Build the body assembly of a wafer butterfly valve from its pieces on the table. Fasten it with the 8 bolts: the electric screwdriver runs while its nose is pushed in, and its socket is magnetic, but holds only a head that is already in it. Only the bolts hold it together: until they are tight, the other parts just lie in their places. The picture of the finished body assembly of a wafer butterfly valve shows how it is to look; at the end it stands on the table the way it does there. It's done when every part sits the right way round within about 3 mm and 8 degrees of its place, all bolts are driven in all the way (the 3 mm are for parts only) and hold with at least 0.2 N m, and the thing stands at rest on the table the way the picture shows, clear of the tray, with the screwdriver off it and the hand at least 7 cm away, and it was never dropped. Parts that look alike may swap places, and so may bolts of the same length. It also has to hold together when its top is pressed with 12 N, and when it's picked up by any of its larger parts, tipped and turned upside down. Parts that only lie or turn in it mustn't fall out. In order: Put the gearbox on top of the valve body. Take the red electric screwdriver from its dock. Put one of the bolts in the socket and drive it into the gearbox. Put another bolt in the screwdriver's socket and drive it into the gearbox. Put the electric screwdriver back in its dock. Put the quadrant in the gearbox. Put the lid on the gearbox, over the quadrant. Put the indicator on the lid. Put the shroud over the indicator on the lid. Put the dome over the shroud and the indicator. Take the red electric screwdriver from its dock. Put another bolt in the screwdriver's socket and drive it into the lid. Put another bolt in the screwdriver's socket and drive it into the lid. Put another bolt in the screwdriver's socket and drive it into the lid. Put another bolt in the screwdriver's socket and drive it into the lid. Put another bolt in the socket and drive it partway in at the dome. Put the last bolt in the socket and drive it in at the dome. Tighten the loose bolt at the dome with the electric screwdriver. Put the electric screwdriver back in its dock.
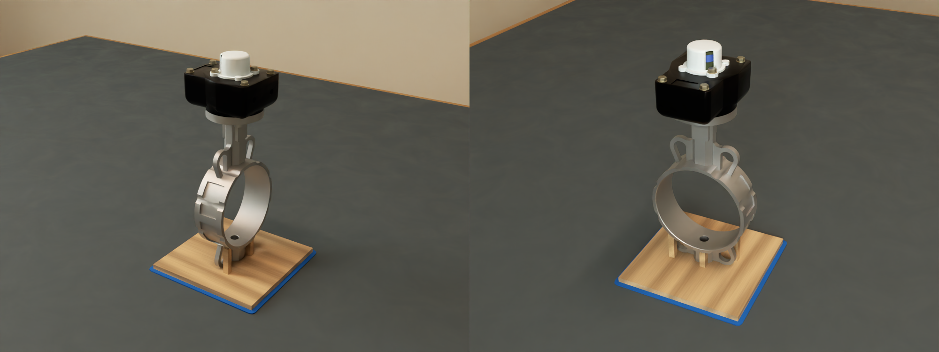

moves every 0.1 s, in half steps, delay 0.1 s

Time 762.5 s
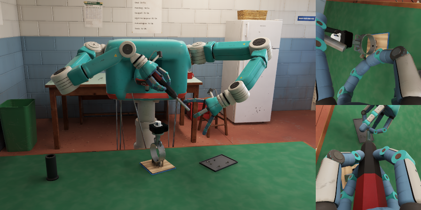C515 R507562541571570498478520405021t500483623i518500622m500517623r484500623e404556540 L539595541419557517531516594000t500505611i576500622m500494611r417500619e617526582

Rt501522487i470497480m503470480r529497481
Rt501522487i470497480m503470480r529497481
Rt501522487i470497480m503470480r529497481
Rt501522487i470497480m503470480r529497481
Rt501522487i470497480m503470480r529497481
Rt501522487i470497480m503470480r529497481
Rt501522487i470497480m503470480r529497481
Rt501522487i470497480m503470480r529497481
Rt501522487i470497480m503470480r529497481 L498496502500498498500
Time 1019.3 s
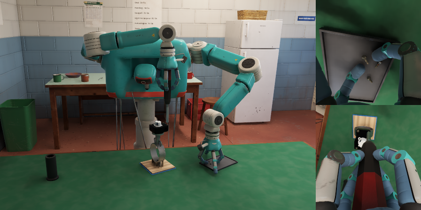C515 R509561531502600500483500401021t500483623i518500622m500518623r484500623e437520540 L559648535500600499400500496019t500516611i596500608m500484612r405500610e603548568

Ri470496480m497470480r531496479
R500492500i470496480m497470480r531496479
R500488500t499521488i470496480m497470480r531496479
Rt499521488i470496480m497470480r530496479
R500494502t499521488i470496480m497470480r530496479
R500498502i470496480m497470480r531496479 Lm500496502
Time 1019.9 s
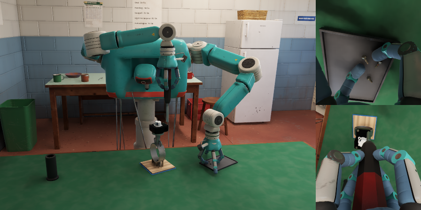C515 R509560531502600500483500401021t500483623i518500622m500518623r484500623e437519540 L559648535500600499400500496019t500516611i596500608m500484612r405500610e603548568

R500502502i470496480m497470480r531496479
Ri470496480m497470480r531496479
Ri470496480m497470480r531496479
Ri470496480m497470480r531496479 Lt500505503
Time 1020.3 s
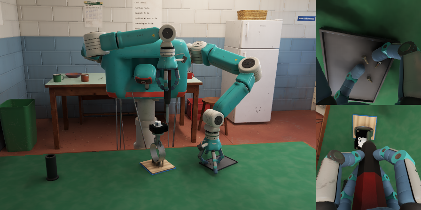C515 R509561531502600500483500401021t500483623i518500622m500518623r484500623e437520540 L559648535500600499400500496020t500516611i596500608m500484611r405500609e603548568

Ri470496480m497470480r531496479 Lm500497502
Ri470496480m497470480r531496479
Ri470496480m497470480r531496479
Ri470496480m497470480r531496479
Ri470496480m497470480r531496479
Ri470496480m497470480r531496479
Ri470496480m497470480r531496479
Ri470496480m497470480r531496479
Ri470496480m497470480r531496479
Rt499521487i470496480m497470480r531496479 Lm500497502
Rt499521487i470496480m497470480r531496479
Ri470496480m497470480r531496479
Ri470496480m497470480r531496479
Rt499521488i470496480m497470480r531496479 Lt500504504
Rt499521488i470496480m497470480r531496479
Ri470496480m497470480r531496479
Ri470496480m497470480r531496479 Lm500498502
Ri470496480m497470480r531496479
Ri470496480m497470480r531496479
R500498500i470496480m497470480r531496479
Ri470496480m497470480r531497479 Lr499500499
Ri470496480m497470480r531497479
Ri470496480m497470480r531497479
Ri470496480m497470480r531497479
Ri470496480m497470480r531497479
Ri470496480m497470480r531497479
Ri470496480m497470480r531497479 Lm500499502
Ri470496480m497470480r531497479
Rt499521487i470496480m497470480r531497479
Rt499521487i470496480m497470480r531497479 Lt500504503
Ri470496480m497470480r531497479
Ri470496480m497470480r531497479
